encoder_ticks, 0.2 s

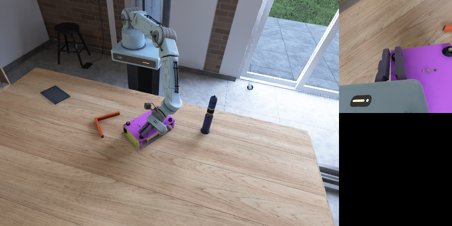R joints -46 78 -18 62 -94 60 -61, 728 307 98, 82 -48 -32, -50 -86 -1, 11. Torso joints 572. Base. Camera 1325 542 825, -71 -14 -69, -26 96 7
1521,2941,1842,2748,982,2733,1353,11,572,0,0,2048

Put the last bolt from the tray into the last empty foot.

1520,2937,1841,2752,981,2732,1354,11,573,0,0,2048
